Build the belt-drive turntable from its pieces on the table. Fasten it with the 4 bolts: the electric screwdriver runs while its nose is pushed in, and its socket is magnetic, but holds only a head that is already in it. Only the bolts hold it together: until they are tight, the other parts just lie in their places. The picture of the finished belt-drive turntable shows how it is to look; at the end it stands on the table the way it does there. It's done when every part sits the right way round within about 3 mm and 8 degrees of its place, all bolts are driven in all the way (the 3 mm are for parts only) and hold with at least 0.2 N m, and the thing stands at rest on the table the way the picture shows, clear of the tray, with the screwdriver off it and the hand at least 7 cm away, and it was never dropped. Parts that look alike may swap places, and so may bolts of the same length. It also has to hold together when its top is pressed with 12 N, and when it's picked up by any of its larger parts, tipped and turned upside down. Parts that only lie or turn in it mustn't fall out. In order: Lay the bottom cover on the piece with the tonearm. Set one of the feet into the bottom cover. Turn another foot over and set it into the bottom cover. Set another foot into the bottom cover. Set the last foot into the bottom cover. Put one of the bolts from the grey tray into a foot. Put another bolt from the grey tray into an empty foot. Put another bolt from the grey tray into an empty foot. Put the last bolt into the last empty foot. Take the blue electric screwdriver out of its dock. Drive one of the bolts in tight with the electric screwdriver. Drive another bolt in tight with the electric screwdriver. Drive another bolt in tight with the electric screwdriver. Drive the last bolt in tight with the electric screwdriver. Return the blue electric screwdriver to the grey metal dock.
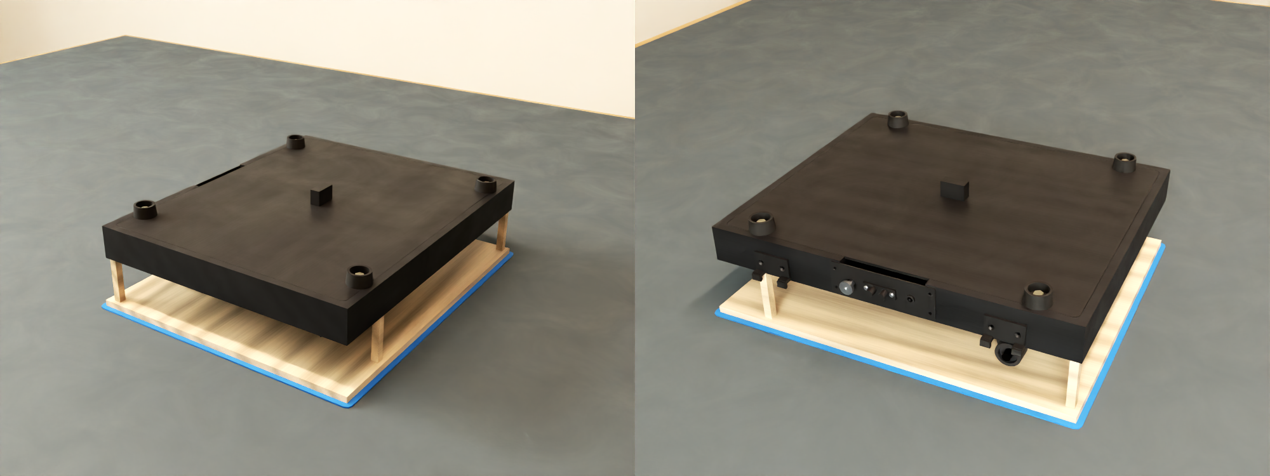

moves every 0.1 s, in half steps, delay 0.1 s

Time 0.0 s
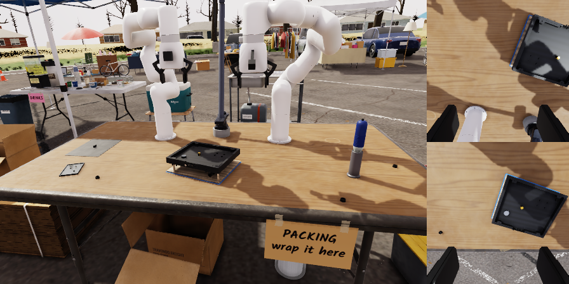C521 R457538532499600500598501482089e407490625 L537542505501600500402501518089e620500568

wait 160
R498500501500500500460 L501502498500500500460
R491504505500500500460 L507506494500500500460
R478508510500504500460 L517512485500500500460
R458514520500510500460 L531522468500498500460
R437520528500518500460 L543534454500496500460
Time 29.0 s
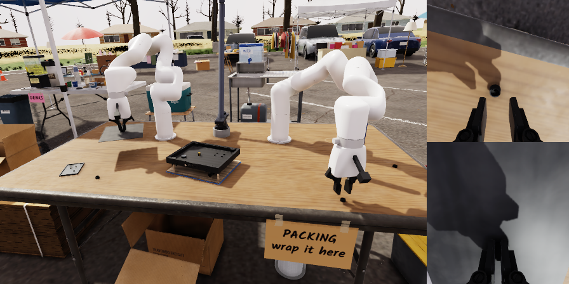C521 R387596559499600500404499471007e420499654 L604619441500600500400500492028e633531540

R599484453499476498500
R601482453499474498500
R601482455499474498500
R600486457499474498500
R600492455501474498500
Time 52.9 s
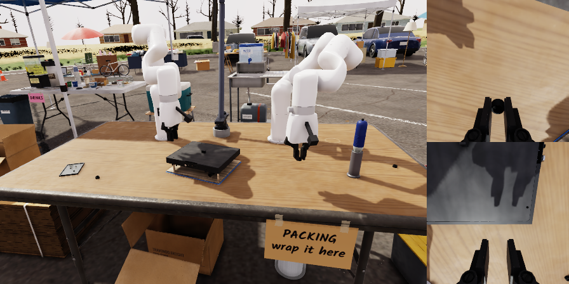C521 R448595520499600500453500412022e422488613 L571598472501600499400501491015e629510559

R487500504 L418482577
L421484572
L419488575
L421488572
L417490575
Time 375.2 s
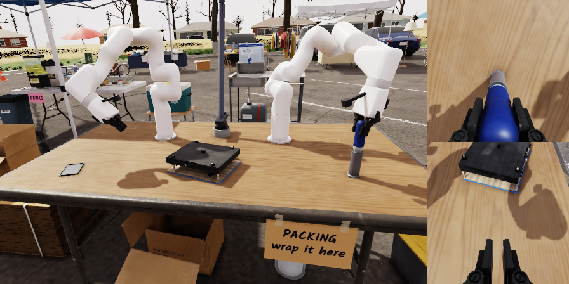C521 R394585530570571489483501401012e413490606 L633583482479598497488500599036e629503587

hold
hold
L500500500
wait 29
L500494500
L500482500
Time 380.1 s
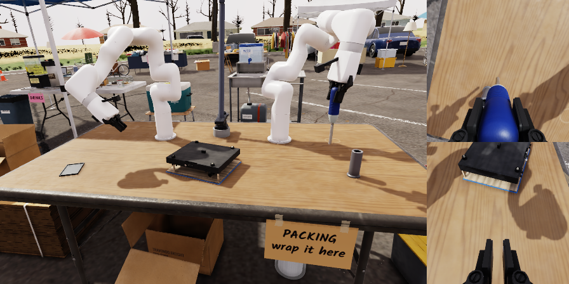C521 R394585530570570489483501401012e413490606 L605552491480598498487500599036e621499600

L413498531
L417500530e503506518
L419500531
L418500532
L414502533e505504509
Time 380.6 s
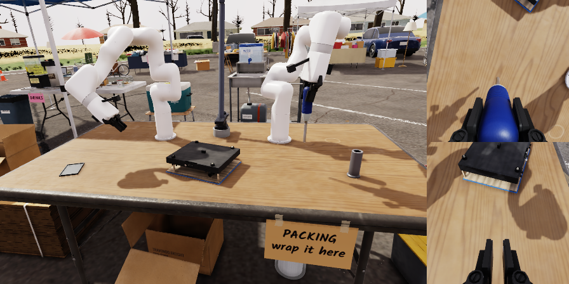C521 R394585530570570489483501401012e413490606 L583552500479598498487499599036e621500604

L416500532
L417498530
L414498528e496496495
L416500528
L417500530
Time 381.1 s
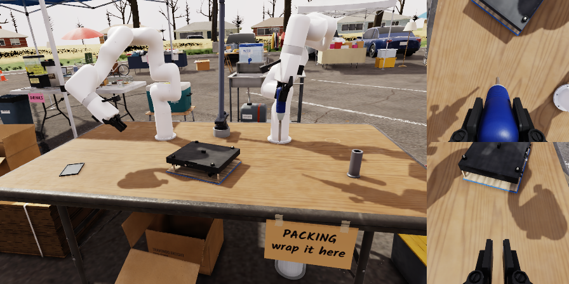C521 R394585530570571489483501401012e413490606 L560553508479598498487499599036e620499604

L415500530e492492488
L417500530
L418502532
L414502533
L415502530e479486479
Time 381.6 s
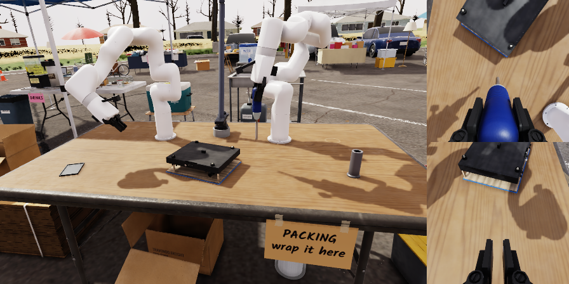C521 R394585530570571489483501401012e413490606 L537554516480598498487499599036e616496600

L418500527
L432502523
L445500518
L464502512
L479498506
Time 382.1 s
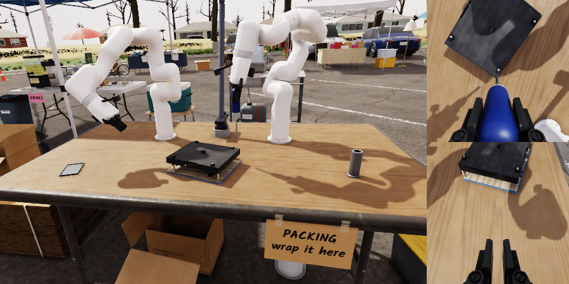C521 R394585530570571489483501401012e413490606 L518555523480598498487500599036e610493596

hold
hold
hold
hold
hold
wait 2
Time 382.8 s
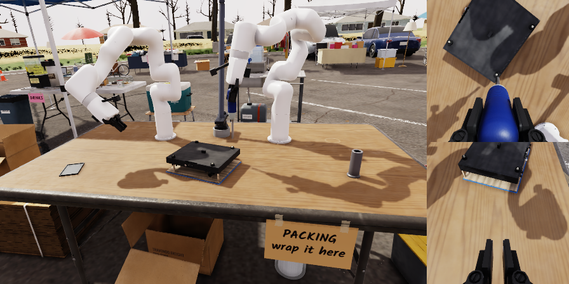C521 R394585530570571489483501401012e413490606 L517555523479598498487499599036e609493596

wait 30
L499502498
L499508496
L497518490504500499500
L493522483508500498500
L494522485508500498500
L495520491506500498500
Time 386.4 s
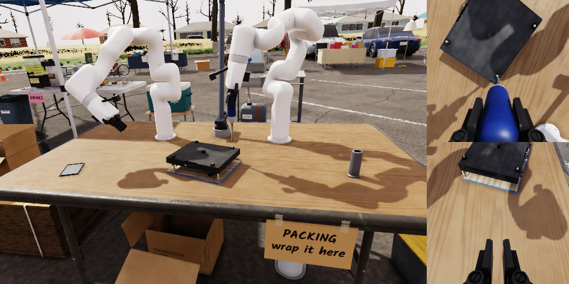C521 R394585530570571489483501401012e413490606 L515560520481598502487495599036e605491593

L499518496
L500514500
L500508500e505502495
L500508500
L500508500
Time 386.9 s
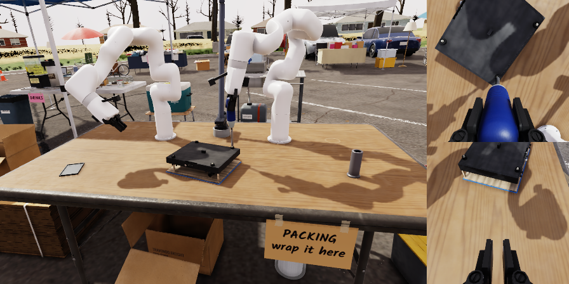C521 R394585530570571489483501401012e413490606 L515564520481598503488494599036e604491591

L501508502
L501510504
L503512503
L503514503
L503516503
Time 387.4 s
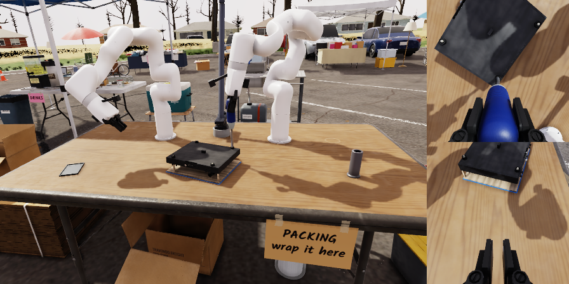C521 R394585530570571489483501401012e413490606 L515565520481598503488495599036e604491591

L504514505
hold
hold
hold
hold
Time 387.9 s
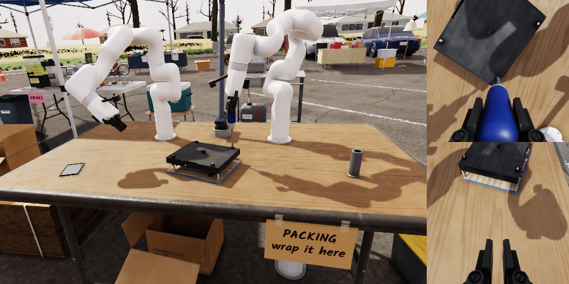C521 R394585530570571489483501401012e413490606 L515566520481598503487494599036e604491592

hold
hold
hold
hold
hold
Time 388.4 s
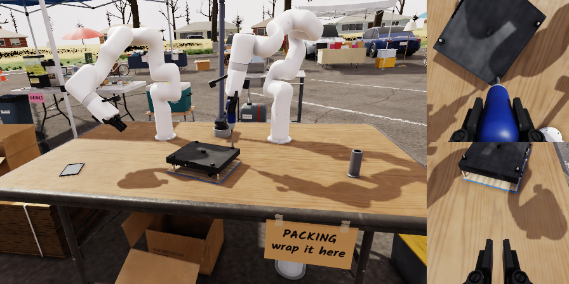C521 R394585530570571489483501401012e413490606 L515566520481598503487494599036e604491592

hold
hold
hold
hold
hold
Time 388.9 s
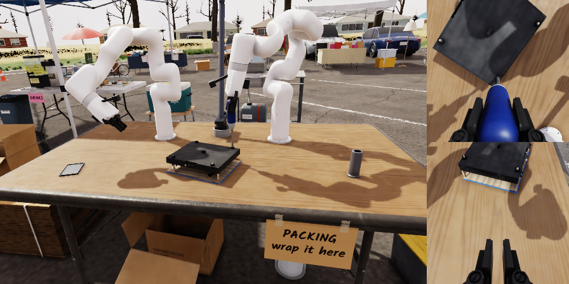C521 R394585530570571489483501401012e413490606 L515566520481598503487494599036e604491592

hold
hold
hold
hold
hold
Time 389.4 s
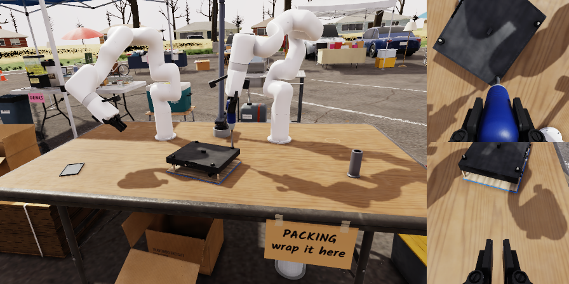C521 R394585530570571489483501401012e413490606 L515566520481598503487494599036e604491592

hold
hold
hold
hold
hold
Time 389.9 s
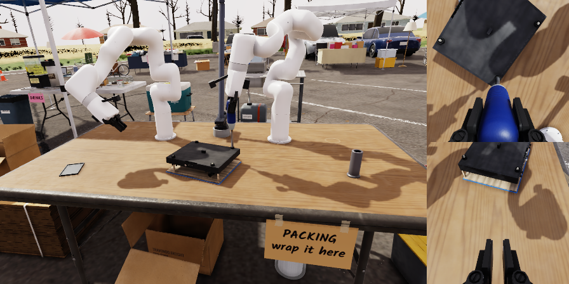C521 R394585530570571489483501401012e413490606 L515566520481598503487494599036e604491592

hold
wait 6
L502510501
L502512501
hold
L501512504
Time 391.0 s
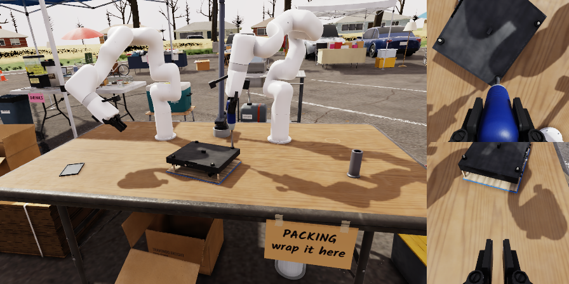C521 R394585530570571489483501401012e413490606 L516567520480598503487494599036e604491592

L502512506498500499500
L502512508496500501500
L505512509496500501500
L505512509496500501500
L505512509
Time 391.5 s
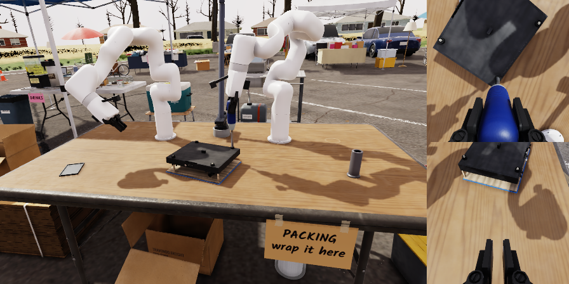C521 R394585530570570489483501401012e413490606 L516567522480598500487497599036e606492593

L505512509498500501500
L505512509498500501500
L503512510498500499500
hold
L503514503
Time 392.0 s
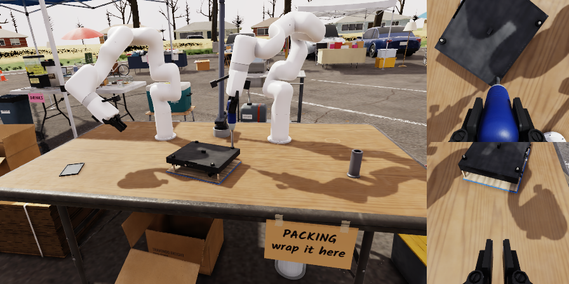C521 R394585530570570489483501401012e413490606 L516567523479598497487500599036e608492595

hold
hold
hold
hold
L503514503
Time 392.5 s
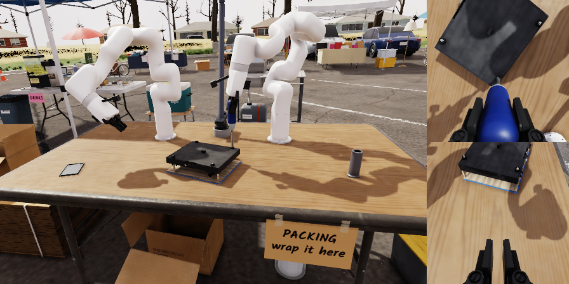C521 R394585530570571489483501401012e413490606 L516567523479598497487500599036e608492595

hold
hold
hold
hold
hold
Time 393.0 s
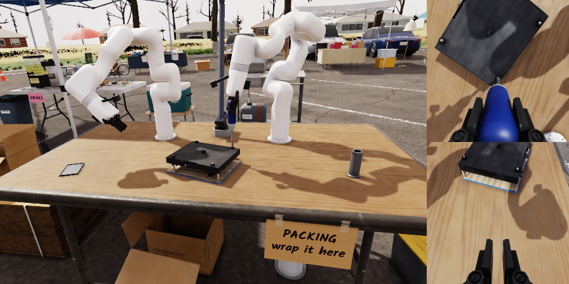C521 R394585530570571489483501401012e413490606 L516567523479598497487500599036e608492595

L503516503
hold
hold
hold
hold
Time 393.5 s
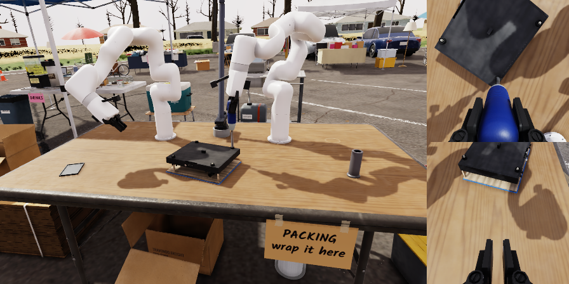C521 R394585530570571489483501401012e413490606 L516567523479598497487500599036e608492595

hold
Le418492577
hold
L499518504
hold
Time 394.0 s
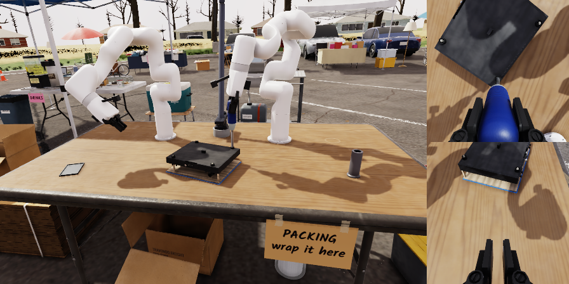C521 R394585530570570488483501401012e413490606 L516567523479598497487500599036e598492605

hold
hold
hold
hold
hold
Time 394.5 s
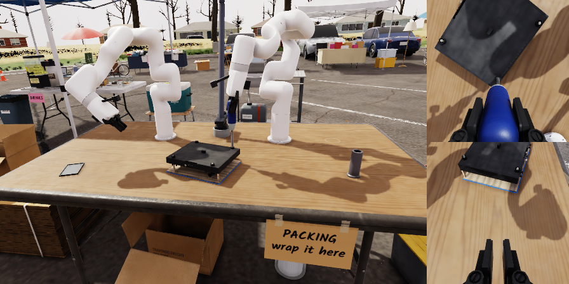C521 R394585530570571489483501401012e413490606 L516567523478598497487500599036e598492605

hold
hold
hold
hold
hold
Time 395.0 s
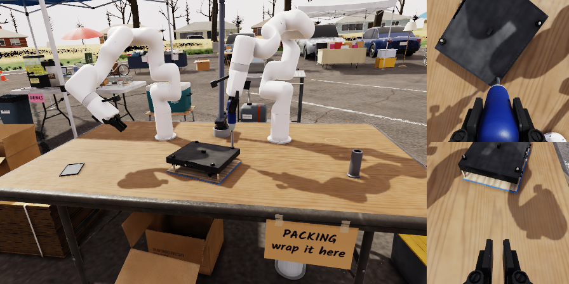C521 R394585530570571489483501401012e413490606 L516567523478598497487500599036e598492605

hold
hold
hold
hold
hold
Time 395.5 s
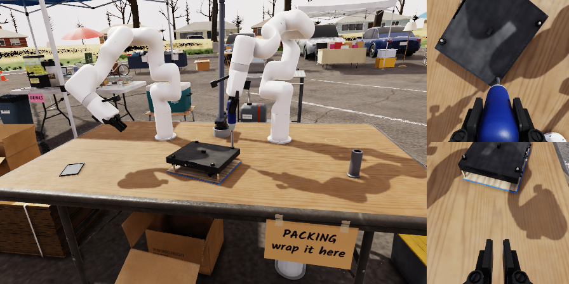C521 R394585530570571489483501401012e413490606 L516567523478598497487500599036e598492605

hold
hold
hold
hold
hold
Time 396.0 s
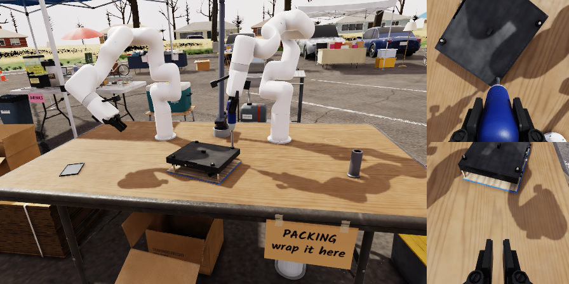C521 R394585530570571489483501401012e413490606 L516567523478598497487500599036e598492605

hold
hold
hold
hold
hold
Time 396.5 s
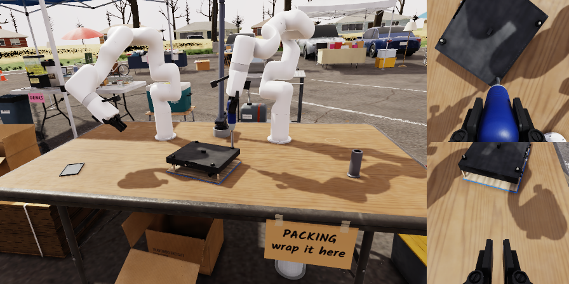C521 R394585530570571489483501401012e413490606 L516567523478598497487500599036e598492605

hold
hold
hold
hold
hold
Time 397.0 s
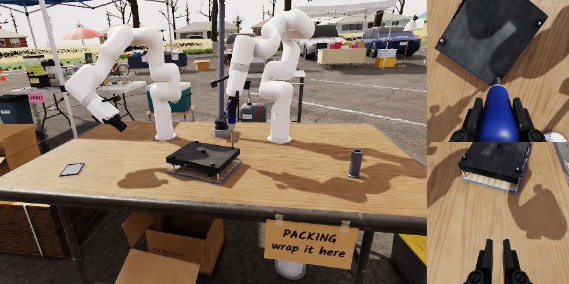C521 R394585530570571489483501401012e413490606 L516567523478598497487500599036e598492605

hold
hold
hold
hold
hold
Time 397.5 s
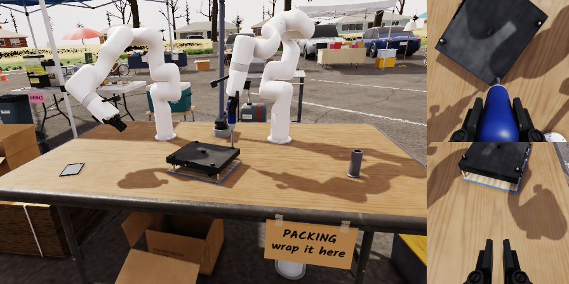C521 R394585530570571489483501401012e413490606 L516567523478598497487500599036e598492605

hold
hold
hold
hold
hold
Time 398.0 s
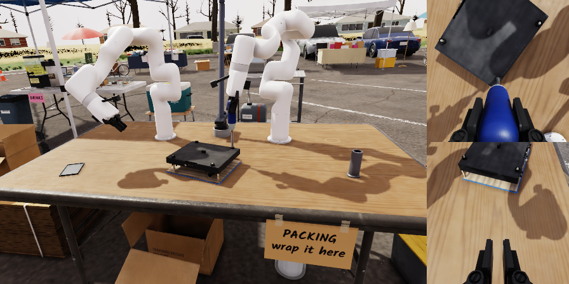C521 R394585530570571489483501401012e413490606 L516567523478598497487500599036e598492605

hold
hold
hold
hold
L503510503
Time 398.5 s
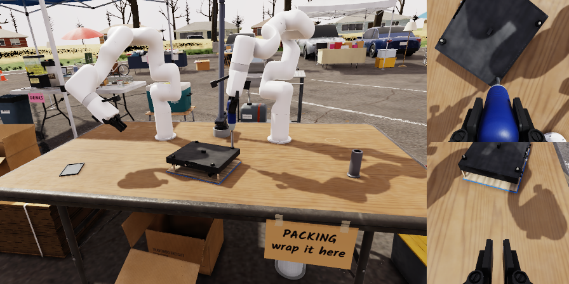C521 R394585530570571489483501401012e413490606 L516567523478598497487500599036e598492605

L501502502
L500486500
L498468499
L493452498
L483448499500502500500
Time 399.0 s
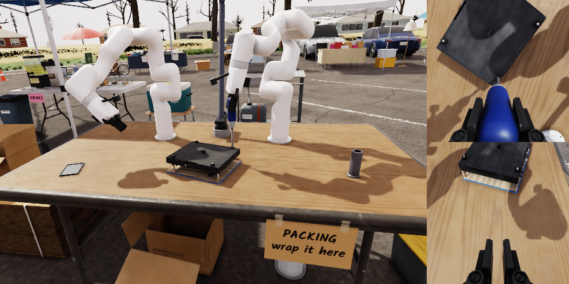C521 R394585530570571489483501401012e413490606 L515561523479598498487500599036e598491605

L474466510500508500500
L455474523500518500500
L439482534499526498500
L430488539499532498500
L427492542500536500500
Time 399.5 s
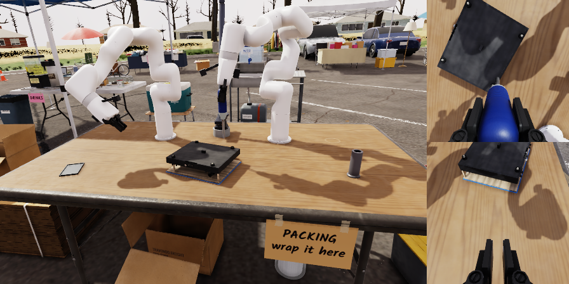C521 R394585530570571489483501401012e413490606 L503556529480598501505500600036e594490600

L425494544500538500500
L424496547500540500500
L426498546501538502500
L430498541501532502500
L438498536501526502500
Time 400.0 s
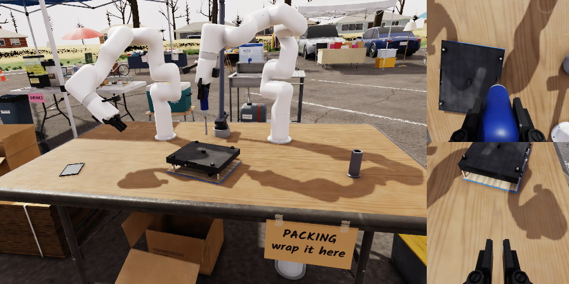C521 R394585530570571489483501401012e413490606 L483555541482598508539499592036e585488591

L450498529501518502500
L466498518501508502500
L480500510
hold
hold
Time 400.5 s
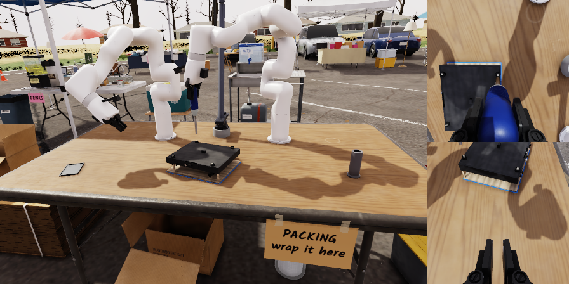C521 R394585530570571489483501401012e413490606 L474555546482598510546500589036e581488588

hold
hold
L500496500
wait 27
L501502502
L504512505498500501500
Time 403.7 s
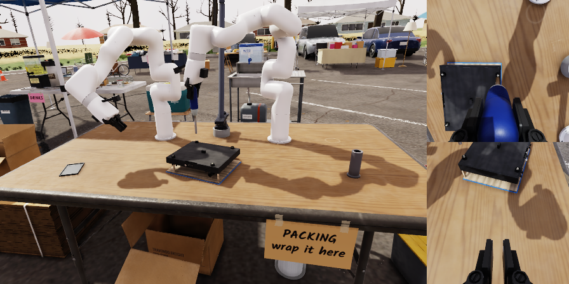C521 R394585530570571489483501401012e413490606 L474555546482598510546500589036e581488588

L505522511495500504500
L504528515493500504500
L504526513495500504500
L504522507496500501500
L502514501
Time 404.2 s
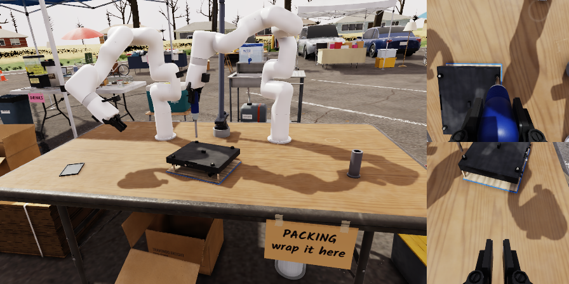C521 R394585530570570489483501401012e413490606 L476562549479598506546504589036e584488591

L500510500
L500510500
L500510500
L502510499
L504514501
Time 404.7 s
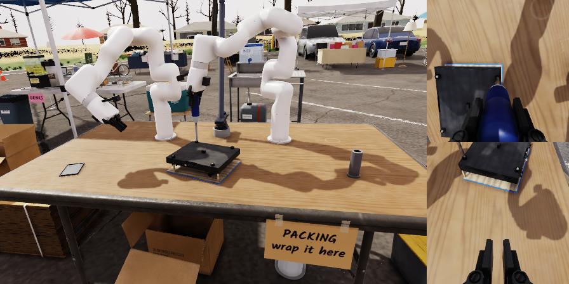C521 R394585530570571489483501401012e413490606 L475565549479598505546505589036e583488591

L505516503
L505516503
L505518503
hold
L504512501
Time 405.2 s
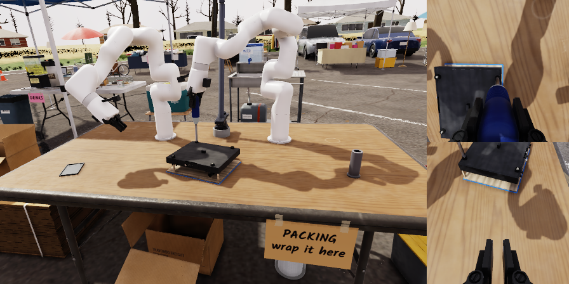C521 R394585530570571489483501401012e413490606 L476566549478597505546506589036e584488591

hold
hold
hold
hold
hold
